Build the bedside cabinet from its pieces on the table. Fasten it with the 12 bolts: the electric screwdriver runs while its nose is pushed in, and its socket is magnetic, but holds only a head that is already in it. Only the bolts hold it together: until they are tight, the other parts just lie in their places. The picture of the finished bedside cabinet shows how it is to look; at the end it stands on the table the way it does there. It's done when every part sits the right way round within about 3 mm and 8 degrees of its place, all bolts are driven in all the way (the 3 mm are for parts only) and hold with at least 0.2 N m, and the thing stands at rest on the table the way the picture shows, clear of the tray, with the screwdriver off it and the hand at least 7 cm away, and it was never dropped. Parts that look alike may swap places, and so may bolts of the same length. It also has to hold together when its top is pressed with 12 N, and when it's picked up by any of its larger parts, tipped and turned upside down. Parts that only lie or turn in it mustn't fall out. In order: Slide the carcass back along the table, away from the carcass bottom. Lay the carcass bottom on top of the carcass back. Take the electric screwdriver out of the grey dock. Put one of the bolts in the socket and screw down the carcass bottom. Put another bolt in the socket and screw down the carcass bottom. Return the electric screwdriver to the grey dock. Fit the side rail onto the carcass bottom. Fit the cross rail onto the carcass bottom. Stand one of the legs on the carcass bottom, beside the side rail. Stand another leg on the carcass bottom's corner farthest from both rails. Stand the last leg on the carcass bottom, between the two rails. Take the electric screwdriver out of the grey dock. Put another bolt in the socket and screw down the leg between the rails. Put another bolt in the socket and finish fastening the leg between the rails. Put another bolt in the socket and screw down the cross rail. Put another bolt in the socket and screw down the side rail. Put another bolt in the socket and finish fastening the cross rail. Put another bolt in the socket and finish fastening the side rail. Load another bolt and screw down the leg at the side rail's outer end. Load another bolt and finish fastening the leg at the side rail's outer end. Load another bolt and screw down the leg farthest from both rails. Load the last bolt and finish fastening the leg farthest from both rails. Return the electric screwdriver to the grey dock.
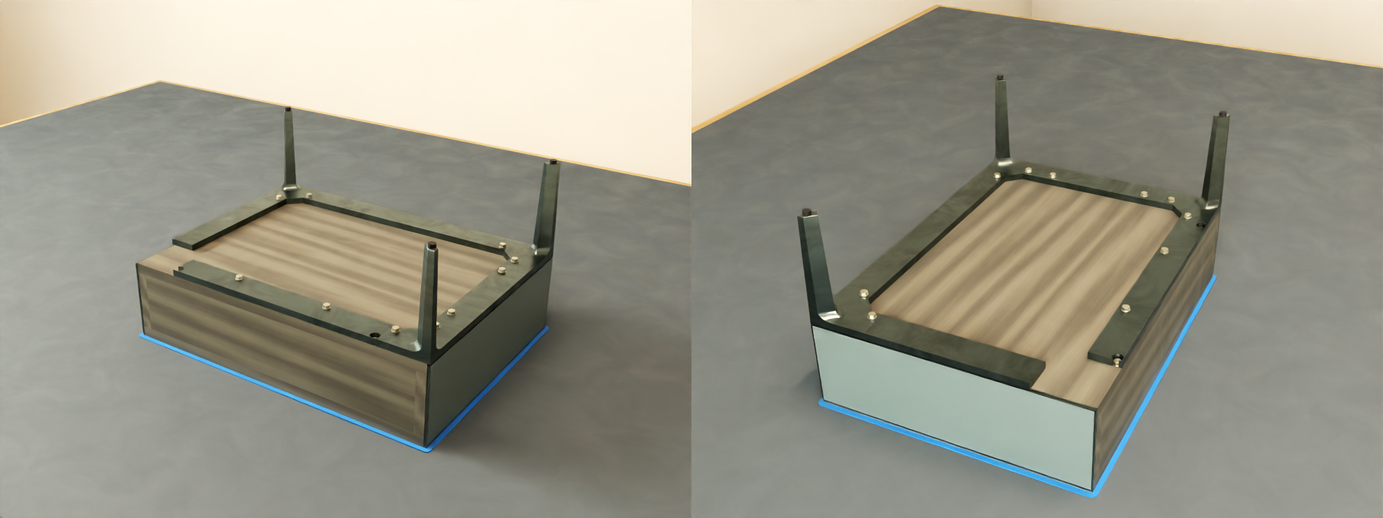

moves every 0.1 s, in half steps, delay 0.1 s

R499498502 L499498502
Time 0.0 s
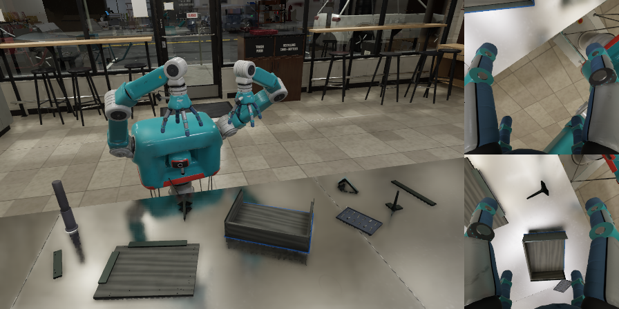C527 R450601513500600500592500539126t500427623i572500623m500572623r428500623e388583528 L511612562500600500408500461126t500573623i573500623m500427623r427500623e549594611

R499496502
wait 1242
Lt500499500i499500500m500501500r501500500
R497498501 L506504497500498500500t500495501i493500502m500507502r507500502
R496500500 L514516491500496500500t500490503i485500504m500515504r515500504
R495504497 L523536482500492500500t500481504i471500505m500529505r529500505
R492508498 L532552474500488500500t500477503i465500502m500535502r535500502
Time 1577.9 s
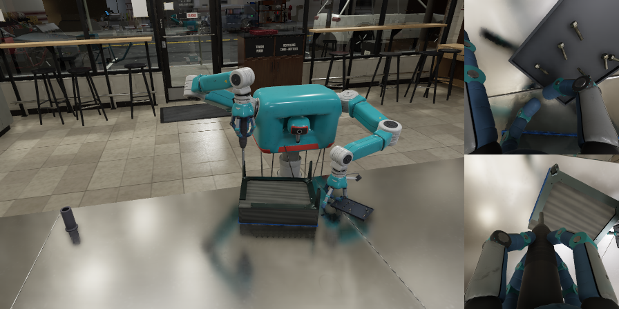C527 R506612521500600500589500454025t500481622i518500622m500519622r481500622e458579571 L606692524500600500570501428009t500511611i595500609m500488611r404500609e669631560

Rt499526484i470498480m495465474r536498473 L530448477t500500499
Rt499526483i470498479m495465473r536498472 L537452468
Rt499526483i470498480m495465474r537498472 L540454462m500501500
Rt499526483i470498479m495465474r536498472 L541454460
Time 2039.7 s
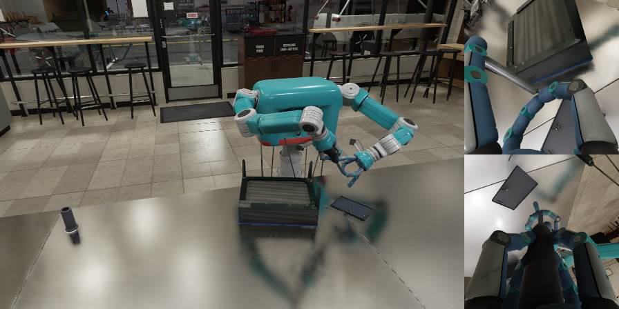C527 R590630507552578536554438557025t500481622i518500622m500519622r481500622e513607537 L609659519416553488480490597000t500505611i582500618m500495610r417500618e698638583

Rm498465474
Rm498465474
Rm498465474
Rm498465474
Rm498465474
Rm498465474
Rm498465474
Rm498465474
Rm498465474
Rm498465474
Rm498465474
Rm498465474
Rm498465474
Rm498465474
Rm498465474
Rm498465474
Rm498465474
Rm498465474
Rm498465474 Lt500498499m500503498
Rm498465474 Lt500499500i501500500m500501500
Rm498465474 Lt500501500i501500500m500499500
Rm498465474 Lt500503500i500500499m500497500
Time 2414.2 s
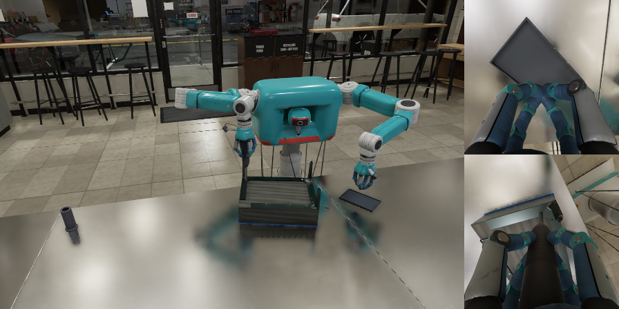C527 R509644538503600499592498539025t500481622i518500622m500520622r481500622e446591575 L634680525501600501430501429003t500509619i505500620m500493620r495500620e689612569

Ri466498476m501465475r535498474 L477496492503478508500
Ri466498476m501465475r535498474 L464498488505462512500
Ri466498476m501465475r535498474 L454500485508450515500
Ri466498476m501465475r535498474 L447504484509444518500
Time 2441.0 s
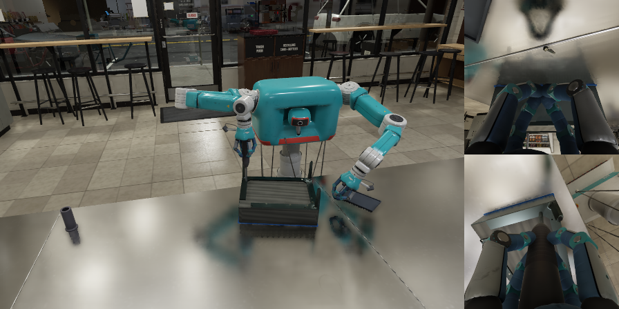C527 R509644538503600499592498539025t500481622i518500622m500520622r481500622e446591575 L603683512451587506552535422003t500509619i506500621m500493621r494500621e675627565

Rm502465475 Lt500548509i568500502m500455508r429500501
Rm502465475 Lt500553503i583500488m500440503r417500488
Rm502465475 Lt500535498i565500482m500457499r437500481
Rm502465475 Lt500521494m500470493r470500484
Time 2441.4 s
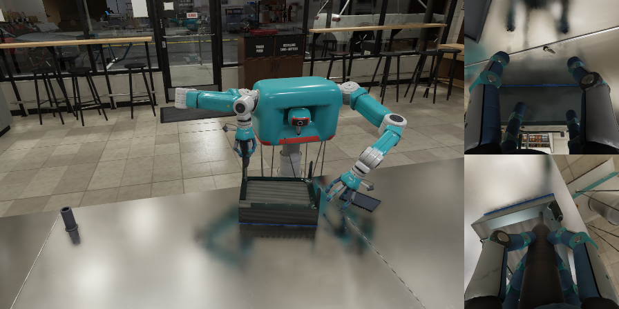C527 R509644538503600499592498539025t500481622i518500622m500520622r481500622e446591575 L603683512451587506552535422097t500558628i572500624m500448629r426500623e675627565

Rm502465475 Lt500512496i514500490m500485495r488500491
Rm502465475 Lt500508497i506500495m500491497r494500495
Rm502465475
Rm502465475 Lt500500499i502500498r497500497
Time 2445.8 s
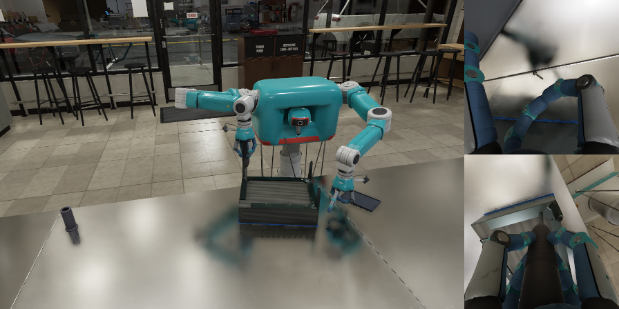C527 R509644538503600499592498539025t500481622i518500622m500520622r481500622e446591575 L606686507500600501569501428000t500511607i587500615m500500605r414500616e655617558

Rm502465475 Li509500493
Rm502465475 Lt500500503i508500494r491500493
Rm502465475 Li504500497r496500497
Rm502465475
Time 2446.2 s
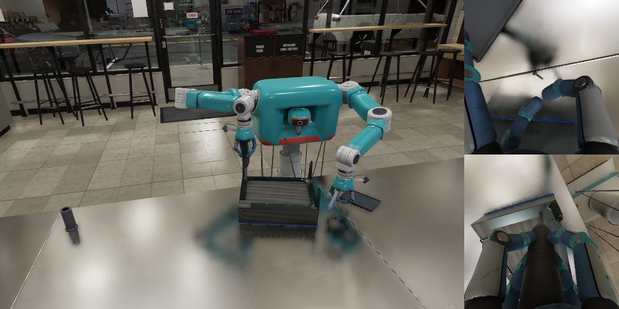C527 R509644538503600499592498539025t500481622i518500622m500520622r481500622e446591575 L606686507500600501569501428006t500510611i595500609m500491611r404500609e655617558

Rm502465475
Rm502465475 Lr499500499
Rm502465475
Rm502465475
Rm502465475
Rm502465475
Rm502465475
Rm502465475
Rm502465475
Rm502465475
Rm502465475
Rm502465475
Rm502465475
Rm502465475
Rm502465475
Rm502465475
Rm502465475
Rm502465475
Rm502465475
Rm502465475
Rm502465475
Rm502465475
Rm502465475
Rm502465475
Rm502465475
Rm502465475
Rm502465475
Rm502465475
Rm502465475
Rm502465475
Rm502465475
Rm502465475
Rm502465475
Rm502465475
Rm502465475
Rm502465475
Rm502465475
Rm502465475
Rm502465475
Rm502465475
Rm502465475
Rm502465475
Rm502465475
Rm502465475
Rm502465475
Rm502465475
Rm502465475
Rm502465475
Rm502465475
Rm502465475
Rm502465475
Rm502465475
Rm502465475
Rm502465475
Rm502465475
Rm502465475
Rm502465475
Rm502465475
Rm502465475
Rm502465475
Rm502465475
Rm502465475
Rm502465475
Rm502465475
Rm502465475
Rm502465475
Rm502465475
Rm502465475
Rm502465475
Rm502465475
Rm502465475
Rm502465475
Rm502465475
Rm502465475
Rm502465475
Rm502465475
Rm502465475
Rm502465475
Rm502465475
Rm502465475
Rm502465475
Rm502465475
Rm502465475
Rm502465475
Rm502465475
Rm502465475
Rm502465475
Rm502465475
Rm502465475
Rm502465475
Rm502465475
Rm502465475
Rm502465475
Rm502465475
Rm502465475
Rm502465475
Rm502465475
Rm502465475
Rm502465475
Rm502465475
Rm502465475
Rm502465475
Rm502465475
Rm502465475
Rm502465475
Rm502465475
Rm502465475
Rm502465475
Rm502465475
Rm502465475
Rm502465475
Rm502465475
Rm502465475
Rm502465475
Rm502465475
Rm502465475
Rm502465475
Rm502465475
Rm502465475
Rm502465475
Rm502465475
Rm502465475
Rm502465475
Rm502465475
Rm502465475
Rm502465475
Rm502465475
Rm502465475
Rm502465475
Rm502465475
Rm502465475
Rm502465475
Rm502465475
Rm502465475
Rm502465475
Rm502465475
Rm502465475
Rm502465475
Rm502465475
Rm502465475
Rm502465475
Rm502465475
Rm502465475
Rm502465475
Rm502465475
Ri466501476m502465475r535501474
Ri466501476m502465475r535501474
Ri466501476m502465475r535501474
Ri466501476m502465475r535501474
Ri466501476m502465475r535501474
Ri466501476m502465475r535501474
Ri466501476m502465475r535501474
Ri466501476m502465475r535501474
Ri466501476m502465475r535501474
Ri466501476m502465475r535501474
Ri466501476m502465475r535501474
Ri466501476m502465475r535501474
Ri466501476m502465475r535501474
Ri466501476m502465475r535501474
Ri466501476m502465475r535501474
Ri466501476m502465475r535501474
Ri466501476m502465475r535501474
Ri466501476m502465475r535501474
Ri466501476m502465475r535501474
Ri466501476m502465475r535501474
Ri466501476m502465475r535501474
Ri466501476m502465475r535501474
Ri466501476m502465475r535501474
Ri466501476m502465475r535501474
Ri466501476m502465475r535501474
Ri466501476m502465475r535501474
Ri466501476m502465475r535501474
Ri466501476m502465475r535501474
Ri466501476m502465475r535501474
Ri466501476m502465475r535501474
Ri466501476m502465475r535501474
Ri466501476m502465475r535501474
Ri466501476m502465475r535501474
Ri466501476m502465475r535501474
Ri466501476m502465475r535501474
Ri466501476m502465475r535501474
Ri466501476m502465475r535501474
Ri466501476m502465475r535501474
Ri466501476m502465475r535501474
Ri466501476m502465475r535501474
Ri466501476m502465475r535501474
Ri466501476m502465475r535501474
Ri466501476m502465475r535501474
Ri466501476m502465475r535501474
Ri466501476m502465475r535501474
Ri466501476m502465475r535501474
Ri466501476m502465475r535501474
Ri466501476m502465475r535501474
Ri466501476m502465475r535501474
Ri466501476m502465475r535501474
Ri466501476m502465475r535501474
Ri466501476m502465475r535501474
Ri466501476m502465475r535501474
Ri466501476m502465475r535501474
Ri466501476m502465475r535501474
Ri466501476m502465475r535501474
Ri466501476m502465475r535501474
Ri466501476m502465475r535501474
Ri466501476m502465475r535501474
Ri466501476m502465475r535501474
Ri466501476m502465475r535501474
Ri466501476m502465475r535501474
Ri466501476m502465475r535501474
Ri466501476m502465475r535501474
Ri466501476m502465475r535501474
Ri466501476m502465475r535501474
Ri466501476m502465475r535501474
Ri466501476m502465475r535501474
Ri466501476m502465475r535501474
Ri466501476m502465475r535501474
Ri466501476m502465475r535501474
Ri466501476m502465475r535501474
Ri466501476m502465475r535501474
Ri466501476m502465475r535501474
Ri466501476m502465475r535501474
Ri466501476m502465475r535501474
Ri466501476m502465475r535501474
Ri466501476m502465475r535501474
Ri466501476m502465475r535501474
Ri466501476m502465475r535501474
Ri466501476m502465475r535501474
Ri466501476m502465475r535501474
Ri466501476m502465475r535501474
Ri466501476m502465475r535501474
Ri466501476m502465475r535501474
Ri466501476m502465475r535501474
Ri466501476m502465475r535501474
Ri466501476m502465475r535501474
Ri466501476m502465475r535501474
Ri466501476m502465475r535501474
Ri466501476m502465475r535501474
Ri466501476m502465475r535501474
Ri466501476m502465475r535501474
Ri466501476m502465475r535501474
Ri466501476m502465475r535501474
Ri466501476m502465475r535501474
Ri466501476m502465475r535501474
Ri466501476m502465475r535501474
Ri466501476m502465475r535501474
Ri466501476m502465475r535501474
Ri466501476m502465475r535501474
Ri466501476m502465475r535501474
Ri466501476m502465475r535501474
Ri466501476m502465475r535501474
Ri466501476m502465475r535501474
Ri466501476m502465475r535501474
Ri466501476m502465475r535501474
Ri466501476m502465475r535501474
Ri466501476m502465475r535501474
Ri466501476m502465475r535501474
Ri466501476m502465475r535501474
Ri466501476m502465475r535501474
Ri466501476m502465475r535501474
Ri466501476m502465475r535501474
Ri466501476m502465475r535501474
Ri466501476m502465475r535501474
Ri466501476m502465475r535501474
Ri466501476m502465475r535501474
Ri466501476m502465475r535501474
Ri466501476m502465475r535501474
Ri466501476m502465475r535501474
Ri466501476m502465475r535501474
Ri466501476m502465475r535501474
Ri466501476m502465475r535501474
Ri466501476m502465475r535501474
Ri466501476m502465475r535501474
Ri466501476m502465475r535501474
Ri466501476m502465475r535501474
Ri466501476m502465475r535501474
Ri466501476m502465475r535501474
Ri466501476m502465475r535501474
Ri466501476m502465475r535501474
Ri466501476m502465475r535501474
Ri466501476m502465475r535501474
Ri466501476m502465475r535501474
Ri466501476m502465475r535501474
Ri466501476m502465475r535501474
Ri466501476m502465475r535501474
Ri466501476m502465475r535501474
Ri466501476m502465475r535501474
Ri466501476m502465475r535501474
Ri466501476m502465475r535501474
Ri466501476m502465475r535501474
Ri466501476m502465475r535501474
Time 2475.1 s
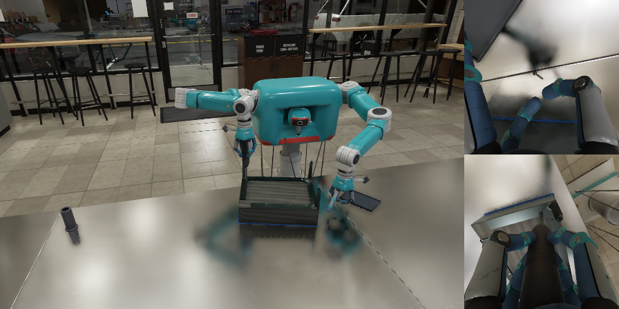C527 R509644538503600499592498539025t500481622i518500622m500520622r481500622e446591575 L606686507500600501569501427007t500510611i596500609m500490611r405500610e655617558

Ri466501476m502465475r535501474
Ri466501476m502465475r535501474
Ri466501476m502465475r535501474
Ri466501476m502465475r535501474
Ri466501476m502465475r535501474
Ri466501476m502465475r535501474
Ri466501476m502465475r535501474
Ri466501476m502465475r535501474
Ri466501476m502465475r535501474
Ri466501476m502465475r535501474
Ri466501476m502465475r535501474
Ri466501476m502465475r535501474
Ri466501476m502465475r535501474
Ri466501476m502465475r535501474
Ri466501476m502465475r535501474
Ri466501476m502465475r535501474
Ri466501476m502465475r535501474
Ri466501476m502465475r535501474
Ri466501476m502465475r535501474
Ri466501476m502465475r535501474
Ri466501476m502465475r535501474
Ri466501476m502465475r535501474
Ri466501476m502465475r535501474
Ri466501476m502465475r535501474
Ri466501476m502465475r535501474
Ri466501476m502465475r535501474
Ri466501476m502465475r535501474
Ri466501476m502465475r535501474
Ri466501476m502465475r535501474
Ri466501476m502465475r535501474
Ri466501476m502465475r535501474
Ri466502476m502465475r535501474
Ri466502476m502465475r535501474 L499498502
Ri466502476m502465475r535501474 L499504502
Ri466502476m502465475r535501474 L501510503500498500500
Ri466502476m502465475r535501474 L500518504
Ri466502476m502465475r535501474 L500526504500498500500
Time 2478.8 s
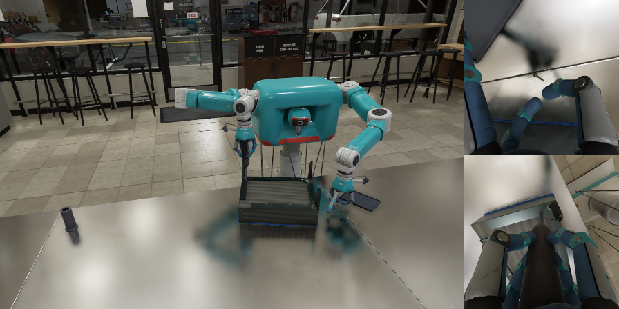C527 R509644538503600499592498539025t500481622i518500622m500520622r481500622e446591575 L606689508500600501570501428007t500510611i596500609m500490611r405500610e655618559

Ri466502476m502465475r535501474 L501534503500498500500
Ri466502476m502465475r535501474 L502534501500498500500
Ri466502476m502465475r535501474 L499528502
Ri466502476m502465475r535501474 L499520502
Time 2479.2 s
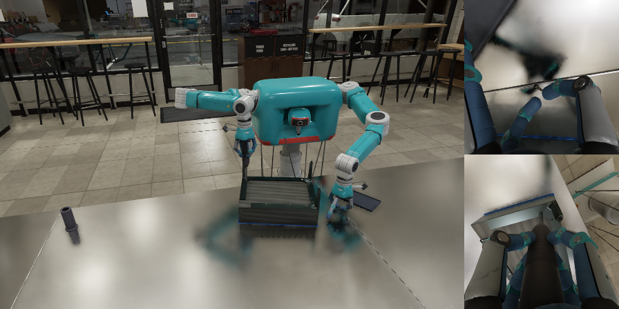C527 R509644538503600499592498539025t500481622i518500622m500520622r481500622e446591575 L606697508499600501570501429007t500510611i596500609m500490611r405500610e654623559

Ri466502476m502465475r535502474 L499510502
Ri466502476m502465475r535502474 L499506502
Ri466502476m502465475r535502474
Ri466502476m502465475r535502474
Ri466502476m502465475r535502474
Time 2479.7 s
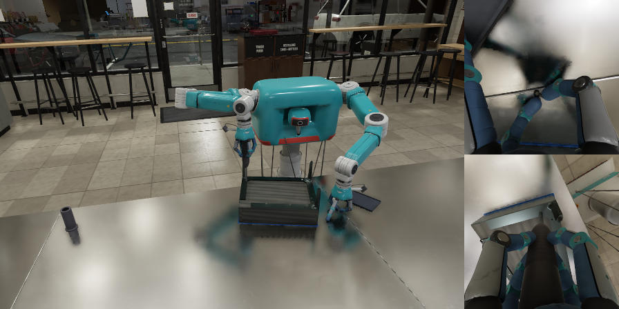C527 R509644538503600499592498539025t500481622i518500622m500520622r481500622e446591575 L606698508500600501570501429006t500510611i597500608m500490611r405500610e653624559

Ri466502476m502465475r535502474 Lm500499501
Ri466502476m502465475r535502474
Ri466502476m502465475r535502474 Lt500500501
Ri466502476m502465475r535502474
Ri466502476m502465475r535502474
Ri466502476m502465475r535502474 Lt500501502
Ri466502476m502465475r535502474 Lm500498502
Ri466502476m502465475r535502474
Ri466502476m502465475r535502474
Ri466502476m502465475r535502474
Ri466502476m502465475r535502474
Ri466502476m502465475r535502474 Lt500502502
Ri466502476m502465475r535502474
Ri466502476m502465475r535502474 Li499500500
Ri466502476m502465475r535502474
Ri466502476m502465475r535502474
Ri466502476m502465475r535502474 Li498500501
Ri466502476m502465475r535502474 Li498500502m500497502
Ri466502476m502465475r535502474 Lt500503502
Ri466502476m502465475r535502474 L498502499
Ri466502476m502465475r535502474 L498500499i499500501
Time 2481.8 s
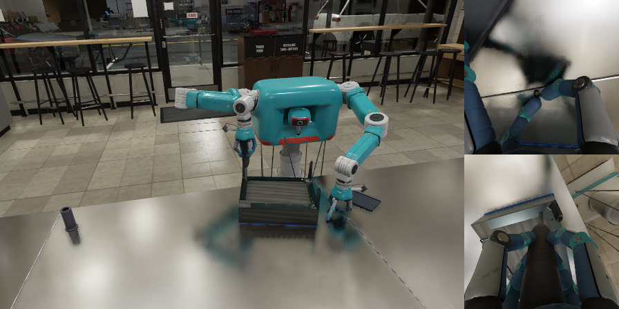C527 R509644538503600499592498539025t500481622i518500622m500520622r481500622e446591575 L606698508500600501570501429006t500510611i596500608m500490611r405500610e653624559

Ri466502476m502465475r535502474 L496502498t500503503i498500501
Ri466502476m502465475r535502474 L498506499t500497501i501500500m500503501
Ri466502476m502465475r535502474 Lt500496501m500504501
Ri466502476m502465475r535502474 L497506501t500495500m500505500
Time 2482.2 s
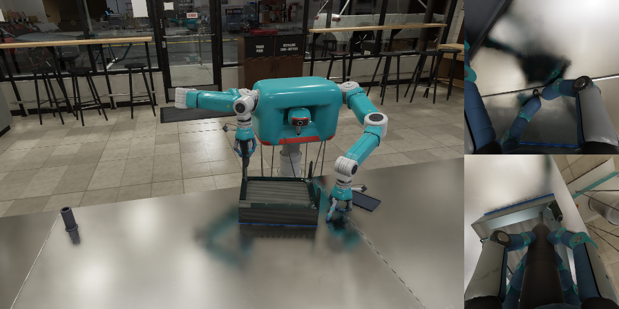C527 R509644538503600499592498539025t500481622i518500622m500520622r481500622e446591575 L606698508500600500570501429005t500509611i597500608m500490611r405500610e653624559

Ri466502476m502465475r535502474 Lt500495500m500505500
Ri466502476m502465475r535502474 Lt500501500m500501500
Ri466502476m502465475r535502474 Lt500499499i498500501m500503498r500500499
Ri466502476m502465475r535502474 Lt500498498i496500503m500505497r502500502
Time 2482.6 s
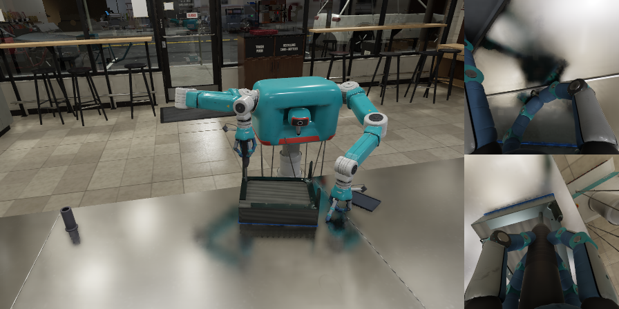C527 R509644538503600499592498539025t500481622i518500622m500520622r481500622e446591575 L606698508500600500570501429000t500505611i597500608m500494611r405500610e653624559

Ri466502476m502465475r535502474 L500500500i495500505m500504497r503500503
Ri466502476m502465475r535502474 L500496500i494500505r504500503
Ri466502476m502465475r535502474 L499490502t500497498r504500503
Ri466502476m502465475r535502474 L497484501t500496498i494500505m500505497r505500504
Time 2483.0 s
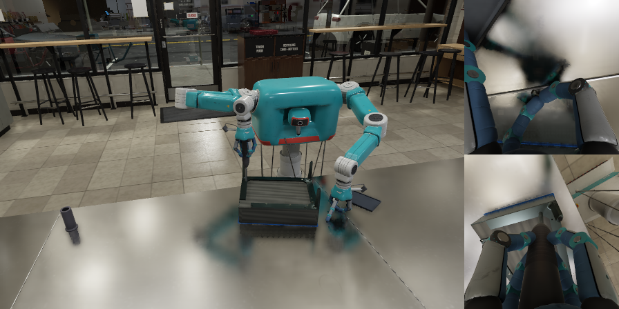C527 R509644538503600499592498539025t500481622i518500622m500520622r481500622e446591575 L606698508500600501570501429000t500506610i594500610m500494610r408500612e653623559

Ri466502476m502465475r535502474 L497480501t500496497i495500504m500506496r505500504
Ri466502476m502465475r535502474 L500476500i495500504r506500504
Ri466502476m502465475r535502474 L502474501i495500504m500507495r504500503
Ri466502476m502465475r535502474 L502476501
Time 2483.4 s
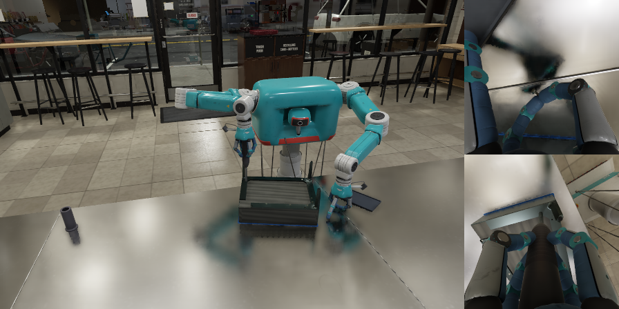C527 R509644538503600499592498539025t500481622i518500622m500520622r481500622e446591575 L606694508500600501570501429000t500505610i588500615m500494610r414500617e655621559

Ri466502476m502465475r535502474 L500484500r503500502
Ri466502476m502465475r535502474 Lr501500501
Ri466502476m502465475r535502474 L500496500
Ri466502476m502465475r535502474
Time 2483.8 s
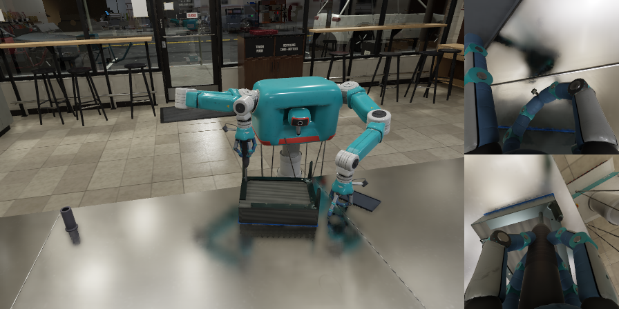C527 R509644538503600499592498539025t500481622i518500622m500520622r481500622e446591575 L606692508499600501570501429000t500505610i586500617m500494610r416500618e655620559

Ri466502476m502465475r535502474
Ri466502476m502465475r535502474 Lt500498499m500504498r498500499
Ri466502476m502465475r535502474 Li502500499r497500498
Ri466502476m502465475r535502474 Li502500498m500504497r496500497
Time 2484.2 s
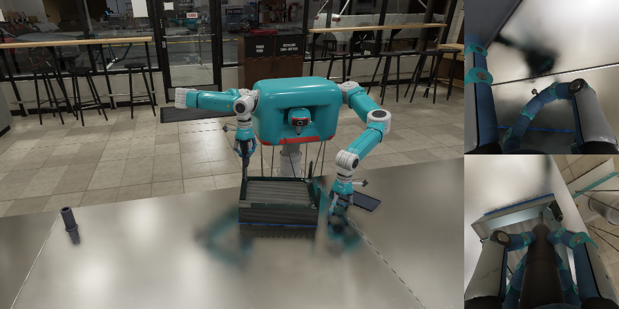C527 R509644538503600499592498539025t500481622i518500622m500520622r481500622e446591575 L606691508499600501570501429000t500505610i585500617m500495610r415500618e655620559

Ri466502476m502465475r535502474 Lt500497498i503500498
Ri466502476m502465475r535502474
Ri466502476m502465475r535502474
Ri466502476m502465475r535502474 Lm500505497r497500498
Ri466502476m502465475r535502474
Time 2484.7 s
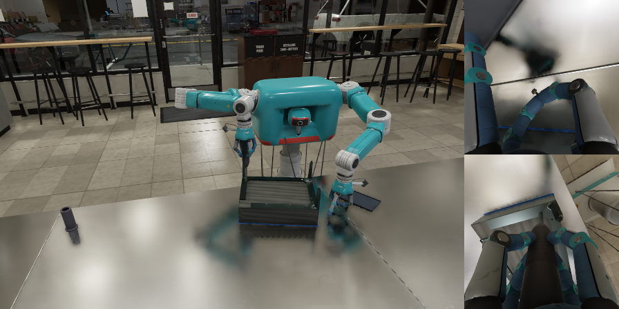C527 R509644538503600499592498539025t500481622i518500622m500520622r481500622e446591575 L606691508500600501570501429000t500505610i588500615m500495610r414500617e655620559

Ri466502476m502465475r535502474
Ri466502476m502465475r535502474
Ri466502476m502465475r535502474
Ri466502476m502465475r535502474
Ri466502476m502465475r535502474
Ri466502476m502465475r535502474
Ri466502476m502465475r535502474
Ri466502476m502465475r535502474
Ri466502476m502465475r535502474
Ri466502476m502465475r535502474
Ri466502476m502465475r535502474
Ri466502476m502465475r535502474
Ri466502476m502465475r535502474
Ri466502476m502465475r535502474
Ri466502476m502465475r535502474
Ri466502476m502465475r535502474
Ri466502476m502465475r535502474
Ri466502476m502465475r535502474
Ri466502476m502465475r535502474
Ri466502476m502465475r535502474
Ri466502476m502465475r535502474
Ri466502476m502465475r535502474
Ri466502476m502465475r535502474
Ri466502476m502465475r535502474
Ri466502476m502465475r535502474
Ri466502476m502465475r535502474
Ri466502476m502465475r535502474
Ri466502476m502465475r535502474
Ri466502476m502465475r535502474
Ri466502476m502465475r535502474
Ri466502476m502465475r535502474
Ri466502476m502465475r535502474
Ri466502476m502465475r535502474
Ri466502476m502465475r535502474
Ri466502476m502465475r535502474
Ri466502476m502465475r535502474
Ri466502476m502465475r535502474
Ri466502476m502465475r535502474
Ri466502476m502465475r535502474
Ri466502476m502465475r535502474
Ri466502476m502465475r535502474
Ri466502476m502465475r535502474 Lm500505496
Ri466502476m502465475r535502474
Ri466502476m502465475r535502474
Ri466502476m502465475r535502474
Ri466502476m502465475r535502474
Ri466502476m502465475r535502474 L497490501500502500500
Ri466502476m502465475r535502474 L497484501497506501500
